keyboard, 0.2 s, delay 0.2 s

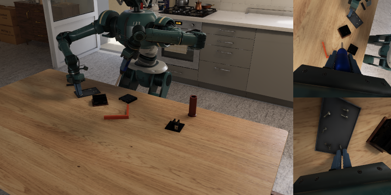R -418 763 1593, 14 99 -9, 84 -17 -51, 7. L -117 517 1402, -38 89 26, 43 -8 90, 35. Base. Camera 1551, 0 45 89, 100 0 0

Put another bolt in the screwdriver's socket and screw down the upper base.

R> f4 w1 L> x35
